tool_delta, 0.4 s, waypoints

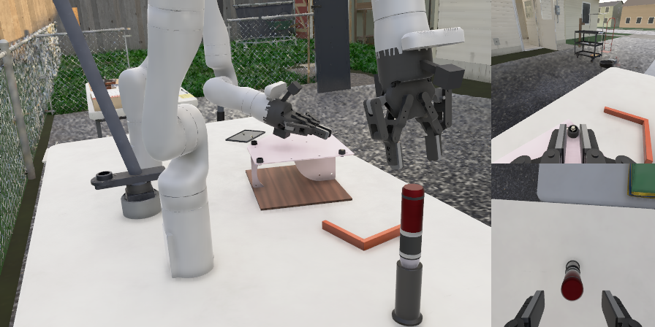R 230 224 675, 9 97 -21, -93 0 -37, 60. L 168 329 1193, 82 31 -49, -51 -1 -86, 14. Camera 510, -2 32 95, 100 6 0

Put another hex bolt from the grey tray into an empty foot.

R500500500 L499385428529474462496
